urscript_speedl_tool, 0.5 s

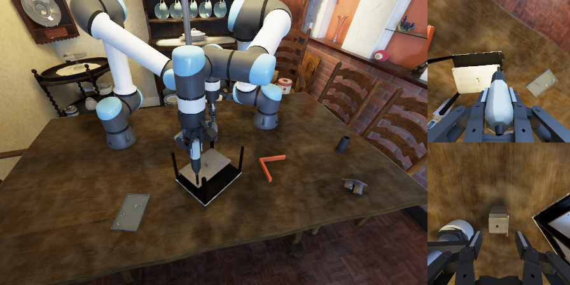R -11 532 821, 0 100 0, 15 0 -99, 58. L -63 422 463, -1 100 -1, -75 -2 -67, 32. Camera 1446, 0 66 76, 100 0 0

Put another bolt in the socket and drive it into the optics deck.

speedl(in_tool([0.000, 0.000, 0.000, 0.00, 0.00, 0.00]), a=5) # right
rq_move(82) # right
speedl(in_tool([0.001, 0.000, 0.007, 0.00, 0.00, 0.00]), a=5) # left
rq_move(188) # left
